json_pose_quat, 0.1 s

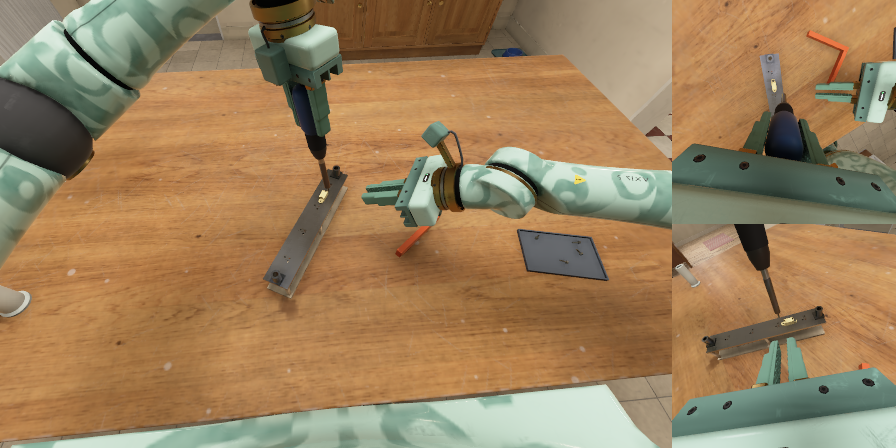R 478 -96 125, 42 73 -55, 87 -50 0, 11. L 527 0 246, -8 -14 -99, -73 -67 15, 37. Base. Camera 172 -6 514, 54 -5 -84, -8 -100 0
{"right": {"position": [0.478, -0.096, 0.125], "rotation": [0.240, -0.762, -0.438, -0.412], "gripper": 0.011}, "left": {"position": [0.527, 0.000, 0.246], "rotation": [0.079, 0.913, -0.401, -0.007], "gripper": 0.037}, "base": [0.000, 0.000, 0.000]}

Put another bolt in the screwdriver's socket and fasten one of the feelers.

{"right": {"position": [0.463, -0.146, 0.115], "rotation": [0.215, -0.789, -0.446, -0.364]}, "left": {"position": [0.526, -0.004, 0.221], "rotation": [0.017, 0.915, -0.402, -0.001], "gripper": 0.027}}
